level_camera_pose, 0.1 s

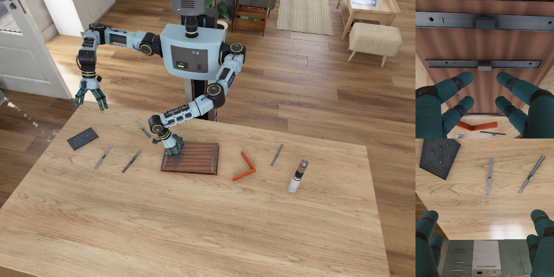R -564 881 937, -10 88 -46, 98 0 -22, 112, tips 19 -66 131, 19 66 131, -19 66 131, -19 -66 131. L -152 1103 826, 41 91 -2, 7 -1 100, 28, tips 18 22 131, 19 -22 131, -19 -22 131, -19 22 131. Base. Camera 1166, 0 77 64, 100 1 0
R359720484490588454598500478112t500500500i500500500m500500500r500500500 L462776456541591498507499600028t500500500i500500500m500500500r500500500 B500500500

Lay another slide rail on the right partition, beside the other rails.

L464773457541591498508499600029
